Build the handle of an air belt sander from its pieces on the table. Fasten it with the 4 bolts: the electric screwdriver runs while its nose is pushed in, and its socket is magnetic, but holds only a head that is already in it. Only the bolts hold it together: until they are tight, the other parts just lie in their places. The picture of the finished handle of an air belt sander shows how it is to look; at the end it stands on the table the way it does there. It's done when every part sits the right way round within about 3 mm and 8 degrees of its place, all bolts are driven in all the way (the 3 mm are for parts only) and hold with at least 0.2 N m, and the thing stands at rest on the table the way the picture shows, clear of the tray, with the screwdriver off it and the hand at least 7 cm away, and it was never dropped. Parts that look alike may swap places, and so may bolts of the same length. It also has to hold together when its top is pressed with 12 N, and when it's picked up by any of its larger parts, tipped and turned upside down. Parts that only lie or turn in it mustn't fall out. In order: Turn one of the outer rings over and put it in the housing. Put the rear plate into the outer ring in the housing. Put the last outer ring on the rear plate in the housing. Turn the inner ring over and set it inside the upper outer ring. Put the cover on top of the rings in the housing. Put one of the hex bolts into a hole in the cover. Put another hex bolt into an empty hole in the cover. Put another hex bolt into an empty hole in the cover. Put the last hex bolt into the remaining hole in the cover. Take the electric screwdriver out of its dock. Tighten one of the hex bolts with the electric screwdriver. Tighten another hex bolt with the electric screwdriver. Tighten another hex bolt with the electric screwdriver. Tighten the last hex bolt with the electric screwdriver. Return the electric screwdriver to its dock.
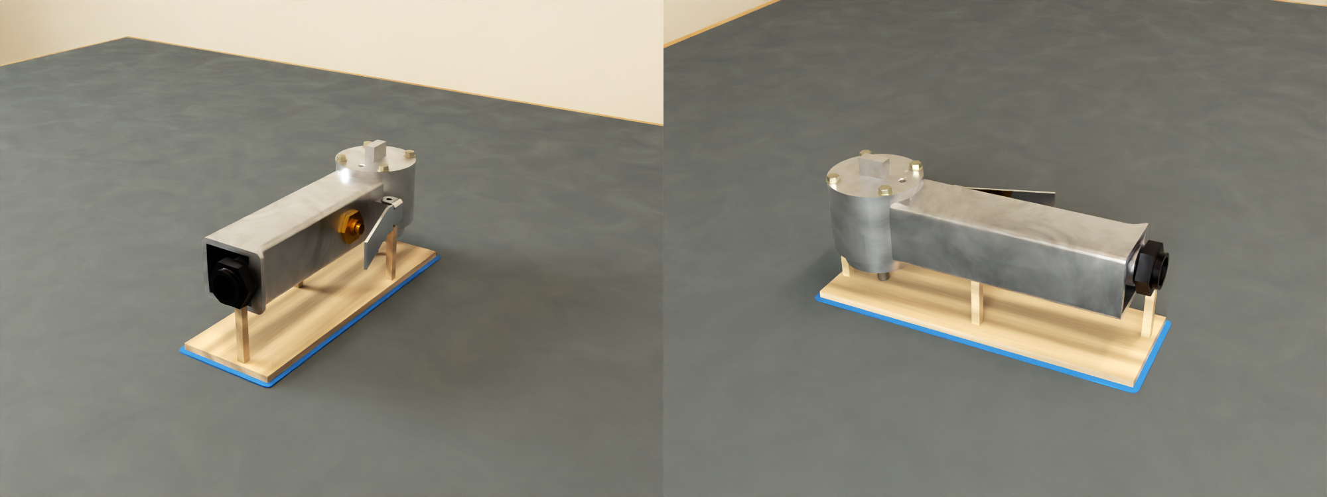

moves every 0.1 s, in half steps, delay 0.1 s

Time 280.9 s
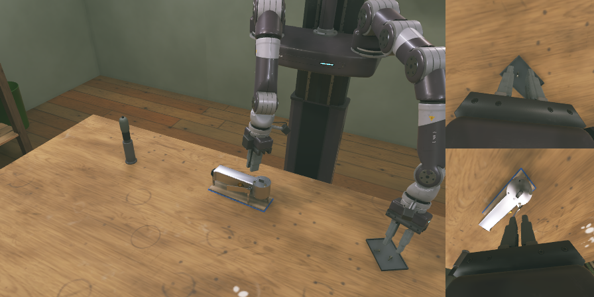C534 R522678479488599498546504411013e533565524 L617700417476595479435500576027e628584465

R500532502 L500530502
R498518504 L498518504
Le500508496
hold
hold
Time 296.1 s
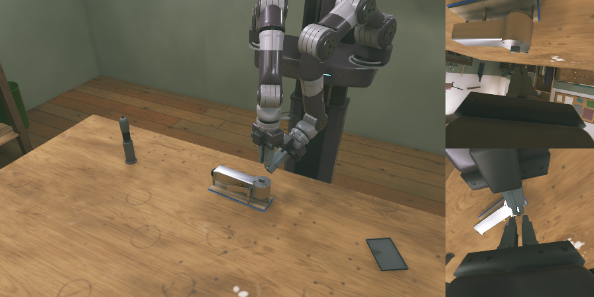C534 R532670478500600500559500419015e535563526 L535679480431552449559499419003e567581504

R498510502500498500500
R498512502
R498510500
R500508502
R500506502
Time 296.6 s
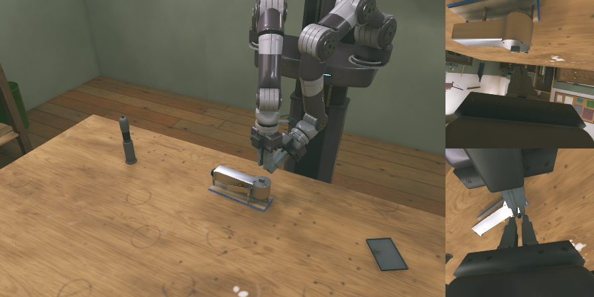C534 R532673478500600500560500420015e535566526 L535679480431552449559499419003e567581504

hold
R500500500
R500500500500500500486
hold
hold
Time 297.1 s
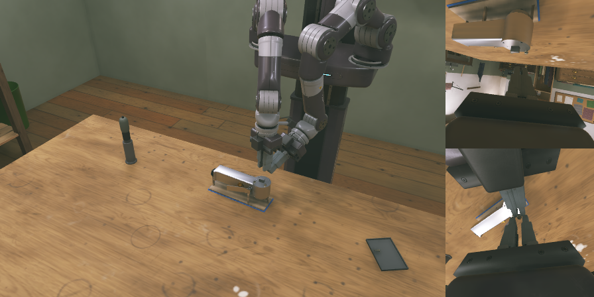C534 R531675478500600500560500420009e535567525 L535679480431552449559499419004e567581504

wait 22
L502498500500500502509
hold
hold
hold
R502496502
R502494502 L502496506
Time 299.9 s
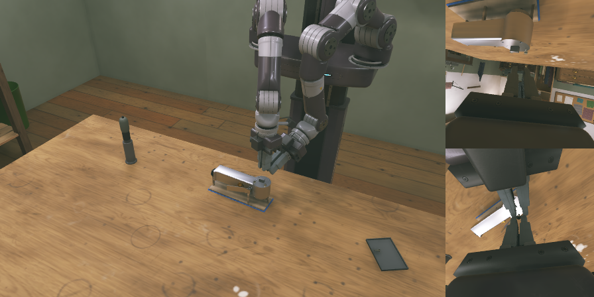C534 R531675478500600500560500420009e535567525 L535679480431551449559500419012e567582503

R500492502 L506494508
R500486500 L513490511
R502480500 L521486515502498500500
R502476502500490500500 L529488510508494498500
R502476506500482500500 L534492502512488497500
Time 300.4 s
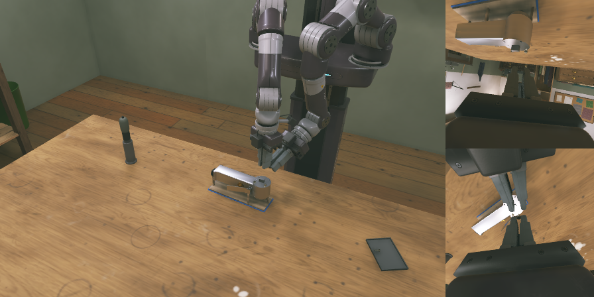C534 R531672477500600500560500420009e535565526 L538677482431552449559500420012e568580504

R502484504500486500500 L524496499510490497500e516486497
Le520492507
L502500500e521496515
R500498502498498500500 L502500500500500500515e529494520
R506494506498478500500e502494500 L521502489514486497500
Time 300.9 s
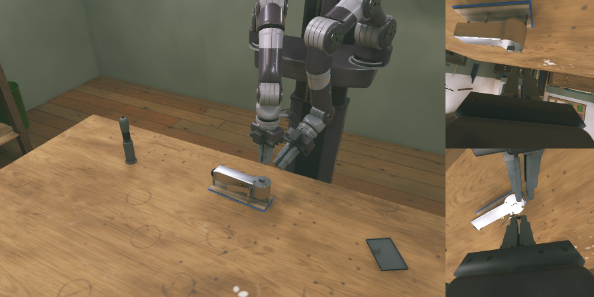C534 R532669478500600500567500426009e535563527 L542676482435556449564505423012e572576505

R510490505500452500500 L545510472530470494500
R510496507500432498500 L560520459540458494500
R513500509498420498500 L568526452546450494500
R513504509496418500500 L568522452546446492500
R515512509496416500500 L570520454546444492500
